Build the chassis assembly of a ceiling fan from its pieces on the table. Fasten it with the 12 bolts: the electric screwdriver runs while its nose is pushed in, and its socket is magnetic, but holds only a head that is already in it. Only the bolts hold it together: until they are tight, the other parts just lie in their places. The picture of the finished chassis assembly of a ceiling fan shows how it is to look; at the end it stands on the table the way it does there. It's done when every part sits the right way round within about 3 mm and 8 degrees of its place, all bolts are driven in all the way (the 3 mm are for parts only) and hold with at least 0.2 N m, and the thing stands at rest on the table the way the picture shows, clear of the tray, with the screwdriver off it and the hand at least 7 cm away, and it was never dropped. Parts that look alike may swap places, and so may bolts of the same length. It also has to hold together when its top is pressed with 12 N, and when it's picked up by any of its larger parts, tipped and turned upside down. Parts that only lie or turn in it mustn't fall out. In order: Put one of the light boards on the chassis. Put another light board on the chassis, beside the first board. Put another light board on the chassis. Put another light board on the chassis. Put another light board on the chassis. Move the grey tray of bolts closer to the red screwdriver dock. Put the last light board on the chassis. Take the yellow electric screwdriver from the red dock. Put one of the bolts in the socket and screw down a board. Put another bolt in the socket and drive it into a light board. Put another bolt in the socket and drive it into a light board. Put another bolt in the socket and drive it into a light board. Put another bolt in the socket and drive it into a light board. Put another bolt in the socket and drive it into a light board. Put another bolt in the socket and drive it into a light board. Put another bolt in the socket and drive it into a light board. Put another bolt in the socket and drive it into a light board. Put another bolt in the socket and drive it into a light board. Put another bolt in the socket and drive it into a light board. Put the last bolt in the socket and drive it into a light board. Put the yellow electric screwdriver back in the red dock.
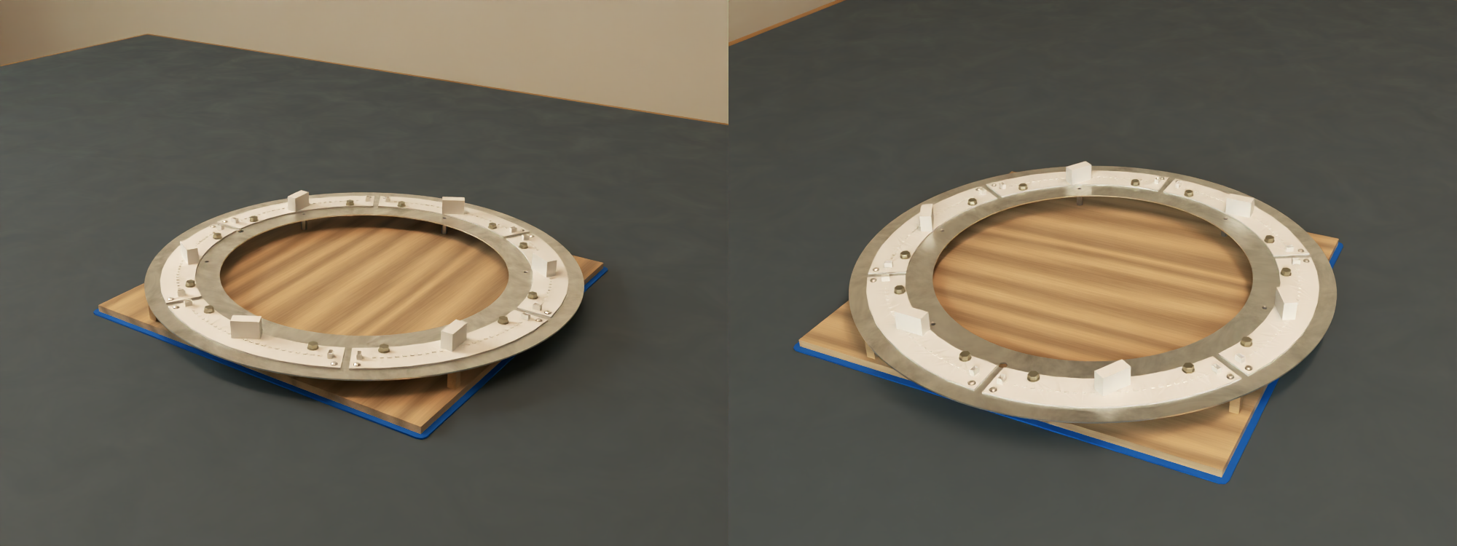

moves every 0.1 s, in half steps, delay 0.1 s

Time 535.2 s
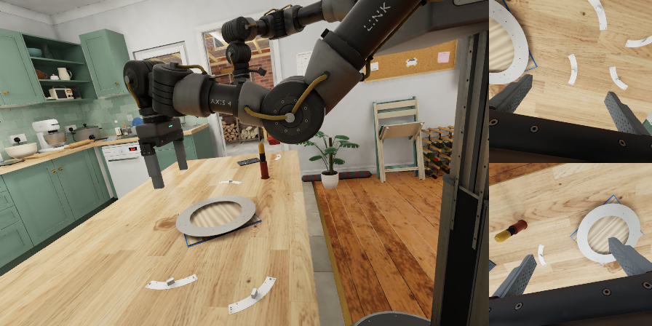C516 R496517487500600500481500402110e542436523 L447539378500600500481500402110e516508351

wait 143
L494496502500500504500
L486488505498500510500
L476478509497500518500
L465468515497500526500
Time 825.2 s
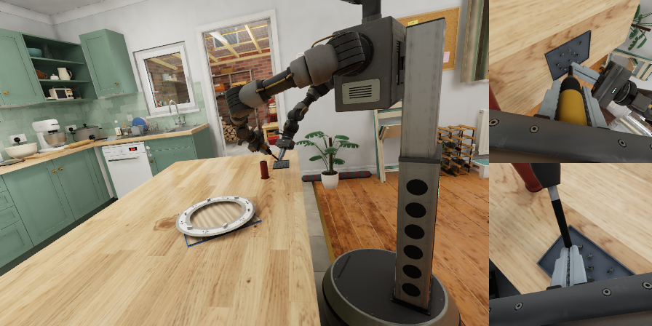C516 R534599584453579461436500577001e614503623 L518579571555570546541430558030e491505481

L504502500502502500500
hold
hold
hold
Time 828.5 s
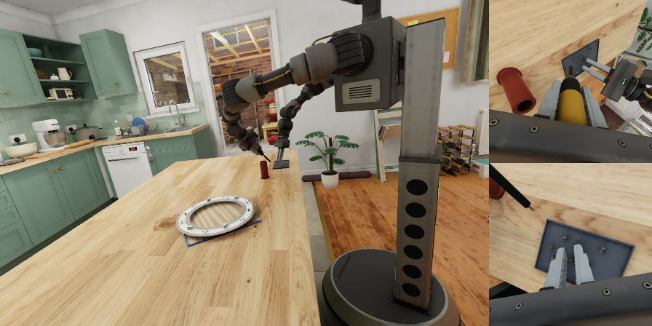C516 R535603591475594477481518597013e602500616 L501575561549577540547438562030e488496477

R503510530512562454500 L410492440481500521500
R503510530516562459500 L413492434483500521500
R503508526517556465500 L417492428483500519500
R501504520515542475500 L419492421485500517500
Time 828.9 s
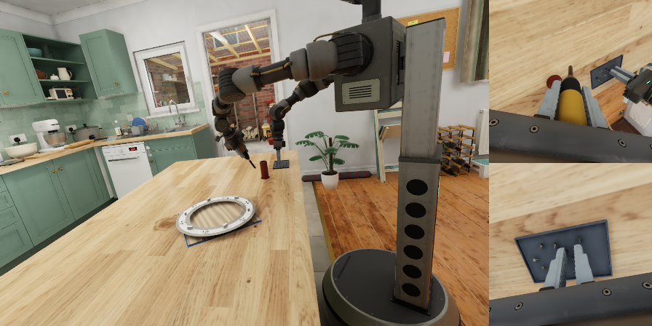C516 R535605597495600491525509596013e592501606 L484574549538587531555452569030e486489476

R502500512511526484496 L422488413487500515500
R502500506506512492500 L432488407487500515500
L440488405487500515500
R502500500 L448490402485500517500e488464447
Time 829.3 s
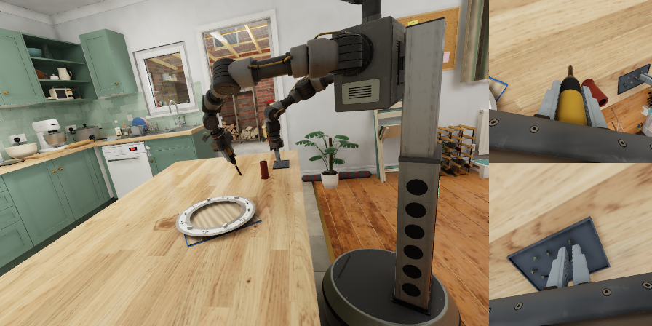C516 R535605600505600498542500591008e584503597 L467572527526594521560468573030e483481465

L452490400483500519500
L458488396483500521500
L462486392481500521500
L468486395483500519500
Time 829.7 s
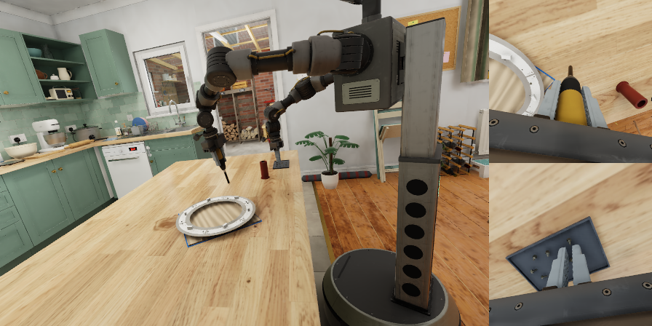C516 R535605600505600498541500591008e585503597 L458570508512599510563484576030e481475456

L474492401485500515500e497492434
L481504419490500512500
L488514445492500508500
L493518474
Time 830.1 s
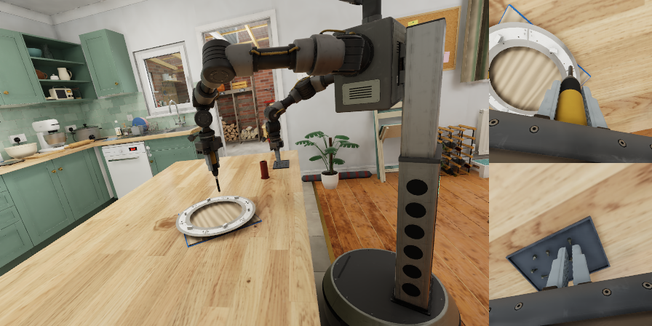C516 R535605599505600498541500591008e585503597 L453570488502600501564498577030e480473442

L498516492
L500508500
hold
hold
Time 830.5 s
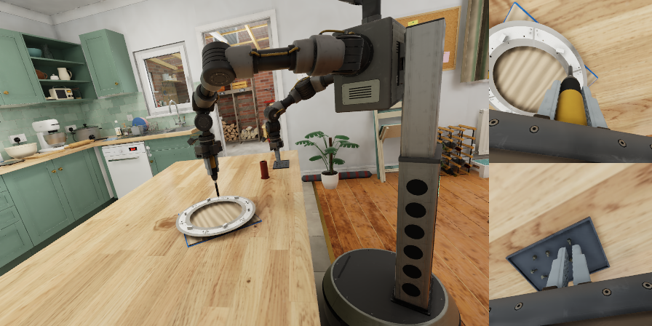C516 R535605600505600498541500591008e585503597 L452573486501600499564500577030e480474441

hold
hold
hold
hold
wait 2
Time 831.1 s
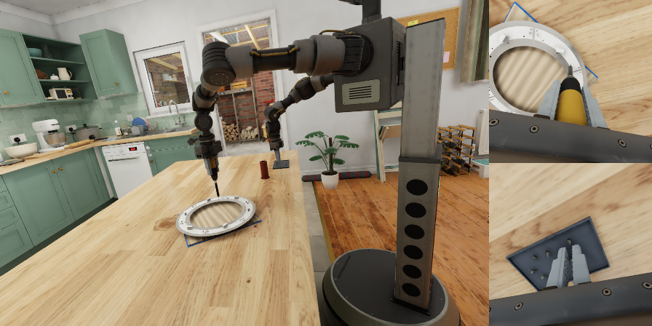C516 R535605600505600498541500591008e585503597 L452573486501600499564500577030e480474441

hold
hold
hold
hold
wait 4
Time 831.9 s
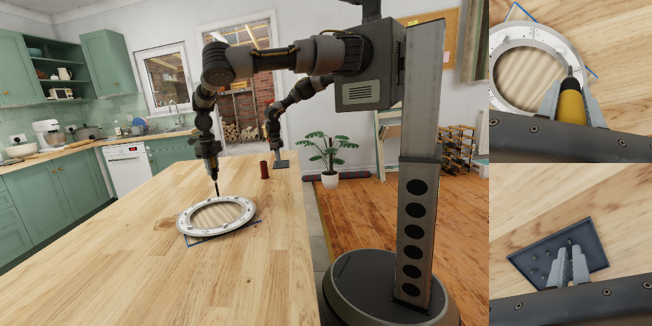C516 R535605600505600498541500591008e585503597 L452573486501600499564500577030e480474441

hold
hold
hold
hold
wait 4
